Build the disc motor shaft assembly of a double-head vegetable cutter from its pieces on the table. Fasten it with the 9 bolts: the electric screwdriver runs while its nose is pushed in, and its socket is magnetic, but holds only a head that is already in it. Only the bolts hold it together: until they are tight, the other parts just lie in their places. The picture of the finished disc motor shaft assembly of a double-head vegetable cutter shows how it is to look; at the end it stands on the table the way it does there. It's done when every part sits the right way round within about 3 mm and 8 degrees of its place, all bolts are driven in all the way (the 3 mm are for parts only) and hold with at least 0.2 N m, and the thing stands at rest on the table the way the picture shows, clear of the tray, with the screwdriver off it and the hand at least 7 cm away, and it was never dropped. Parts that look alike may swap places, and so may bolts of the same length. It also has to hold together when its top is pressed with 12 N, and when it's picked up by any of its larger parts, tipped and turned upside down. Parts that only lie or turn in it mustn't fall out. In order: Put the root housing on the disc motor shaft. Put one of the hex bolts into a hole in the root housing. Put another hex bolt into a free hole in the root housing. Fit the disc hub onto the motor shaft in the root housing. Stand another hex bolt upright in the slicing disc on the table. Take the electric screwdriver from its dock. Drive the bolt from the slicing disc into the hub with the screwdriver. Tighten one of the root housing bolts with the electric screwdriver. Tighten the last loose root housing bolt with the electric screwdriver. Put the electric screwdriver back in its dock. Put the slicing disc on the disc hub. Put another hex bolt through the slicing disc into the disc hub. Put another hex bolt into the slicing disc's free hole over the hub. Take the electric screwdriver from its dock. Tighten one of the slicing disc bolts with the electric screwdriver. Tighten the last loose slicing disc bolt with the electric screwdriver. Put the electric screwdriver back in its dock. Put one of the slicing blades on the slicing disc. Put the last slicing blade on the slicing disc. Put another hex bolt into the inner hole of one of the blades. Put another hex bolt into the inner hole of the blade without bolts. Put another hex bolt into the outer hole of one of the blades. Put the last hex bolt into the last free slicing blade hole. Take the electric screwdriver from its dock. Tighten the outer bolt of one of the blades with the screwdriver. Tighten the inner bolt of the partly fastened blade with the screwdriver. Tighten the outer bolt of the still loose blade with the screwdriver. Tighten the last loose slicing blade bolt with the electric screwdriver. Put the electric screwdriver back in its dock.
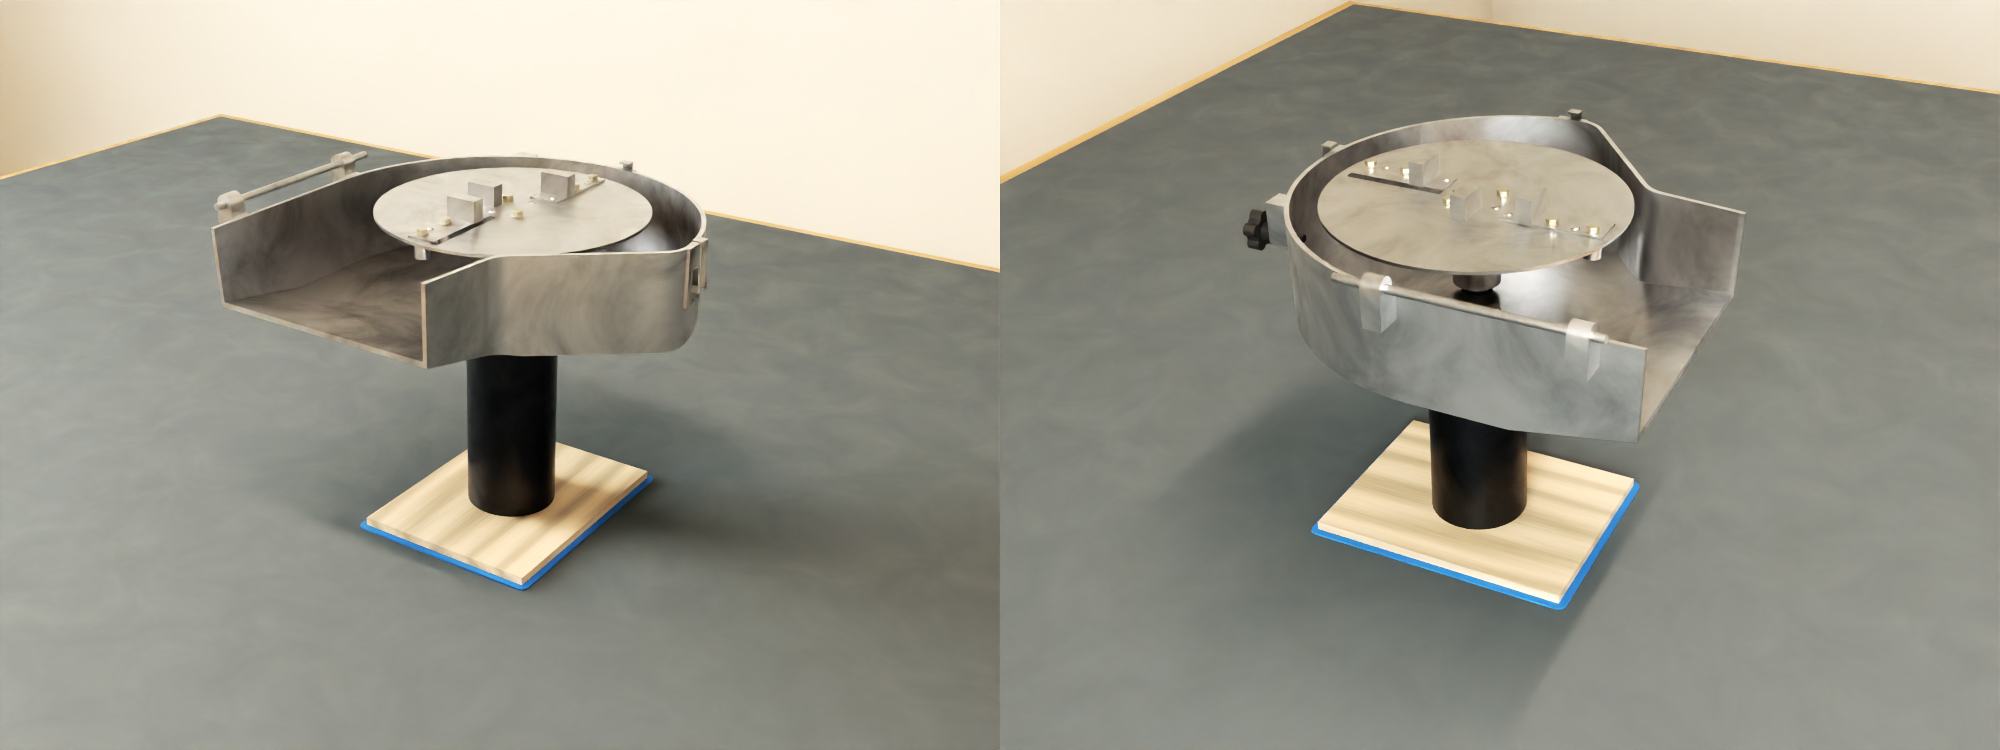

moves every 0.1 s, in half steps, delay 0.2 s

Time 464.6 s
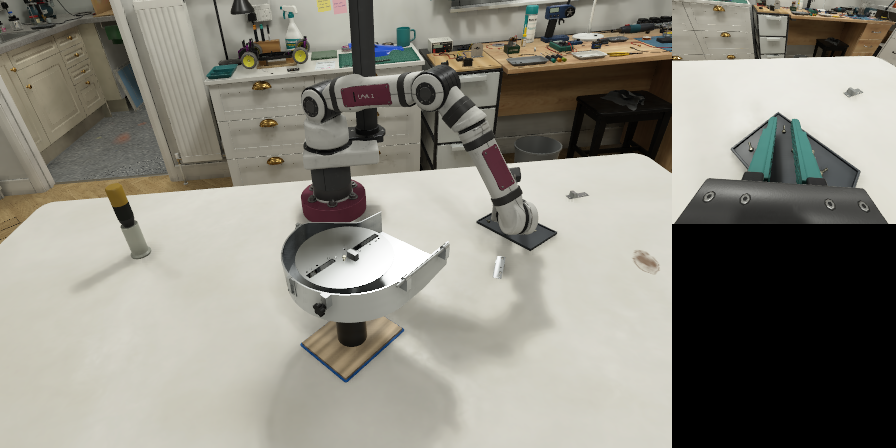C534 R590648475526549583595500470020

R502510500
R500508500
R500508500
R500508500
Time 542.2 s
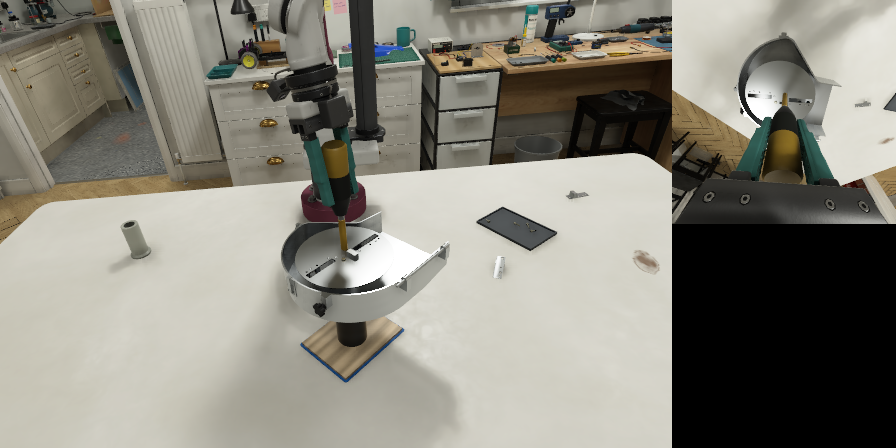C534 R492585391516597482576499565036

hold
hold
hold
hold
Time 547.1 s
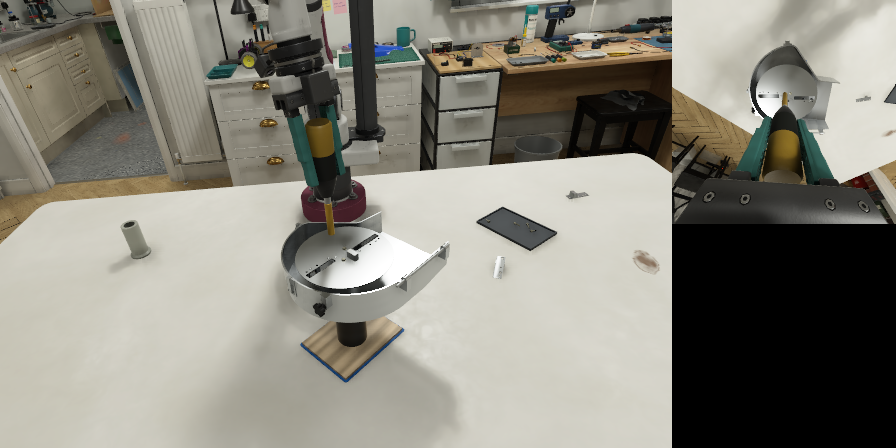C534 R486576391514597481582499557036

R392506502500544502500
R390510511502542504500
R389514517502542504500
R390516523500542502500
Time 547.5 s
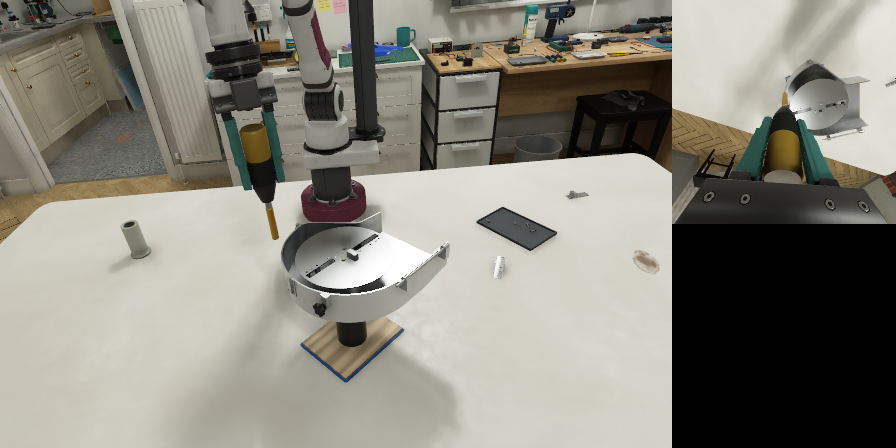C534 R463576390508597479596498528036

R392516527500542502500
R397518532502542502500
R402520540502542502500
R405520545500540504500
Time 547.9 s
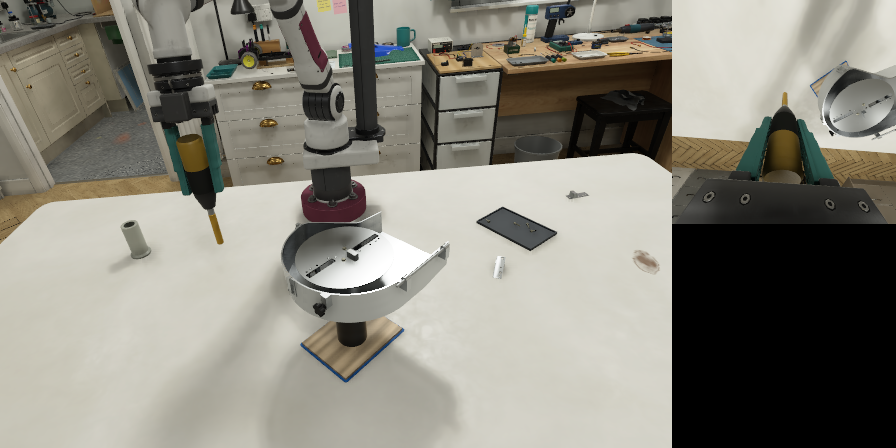C534 R440580395501598478600499497036

R403522547500540504500
R405522549500540502500
R408522555502540502500
R412522560502540502500
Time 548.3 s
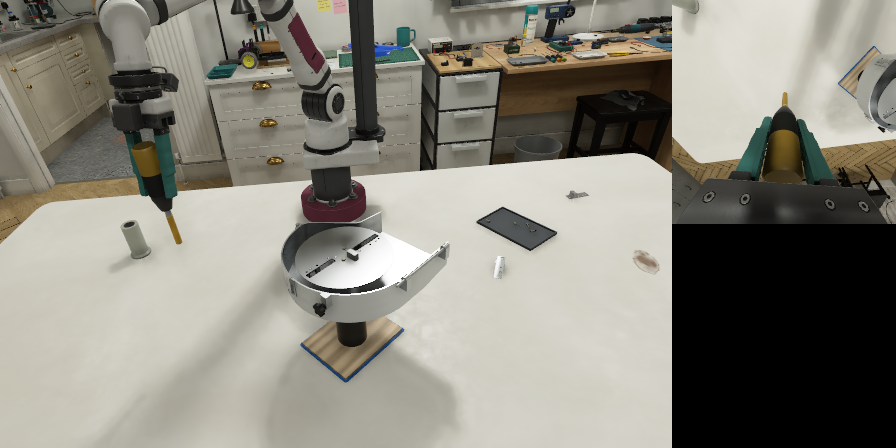C534 R420584404493598479594499467036

R417524566500540502500
R420524572500540502500
R422524573500540502500
R424524577500540502500
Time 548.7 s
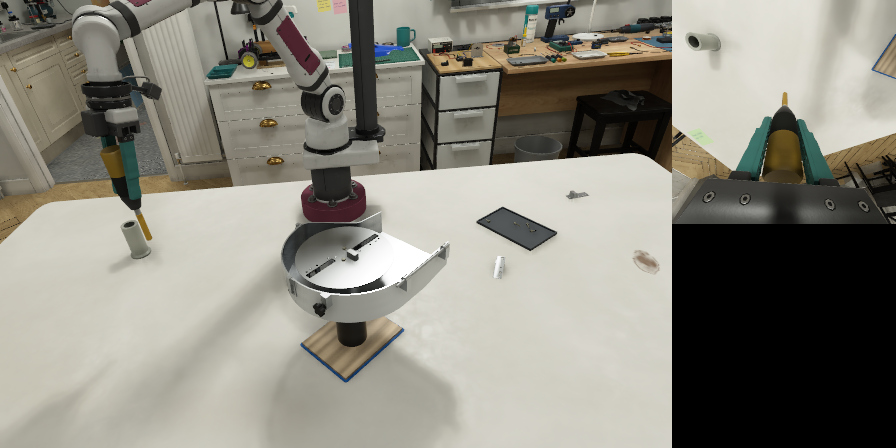C534 R401590417488598482580499441036

R429522581500538502500
R433522584500538502500
R437524586500538502500
R442524589500538502500
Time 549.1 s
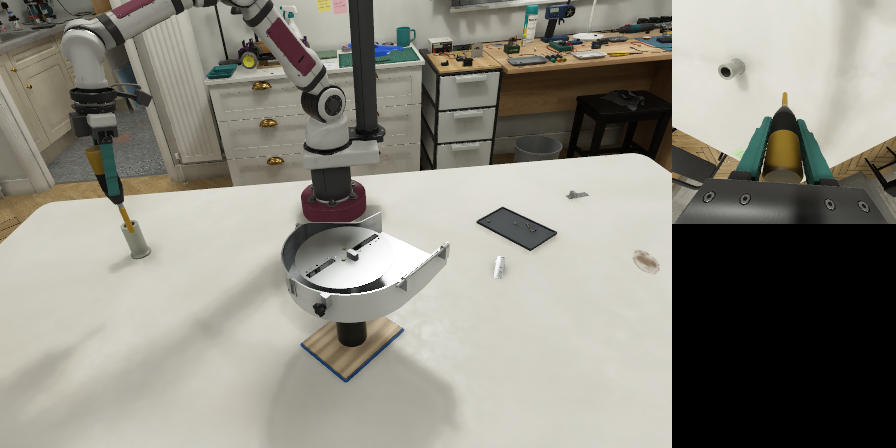C534 R385595433483597486560499420036

R446524591502538502500
R456524586502534502500
R462520575500530502500
R474520553500522502500
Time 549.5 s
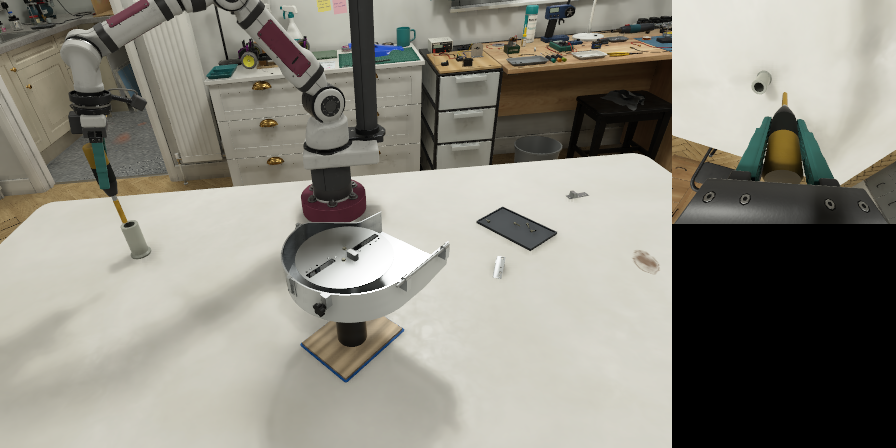C534 R372601452479597491535499406036

R485520530500512502500
R493514513500506500500
R498504504
hold
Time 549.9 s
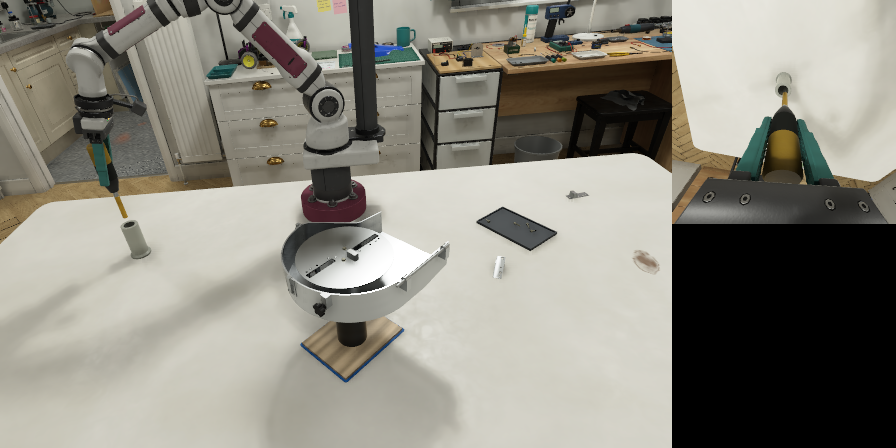C534 R367606464477597494519499402036

hold
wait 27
R500502500
R500516500
R500536500502500502500
